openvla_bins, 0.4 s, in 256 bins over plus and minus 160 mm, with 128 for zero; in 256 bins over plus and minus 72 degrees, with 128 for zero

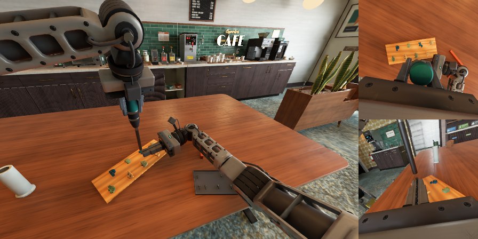R -127 124 468, -86 33 -39, -50 -44 75, 2. L -140 -30 371, -21 61 77, 86 -26 44, 32. Base. Head -10 31. Camera 445, 0 -86 -51

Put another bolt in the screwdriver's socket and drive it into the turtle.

125 121 121 128 128 128 9 128 128 128 128 128 128 52 128 128 128 128 128
